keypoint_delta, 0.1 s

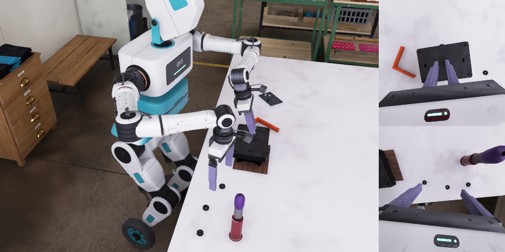R 110 958 964, 0 100 -1, -47 0 -88, 128. L 264 972 1249, 29 95 -7, -24 0 -97, 23. Base. Camera 1883, 0 61 79, 100 0 0

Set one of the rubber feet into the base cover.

R500500500 L508490533485504504486503504 B500500500
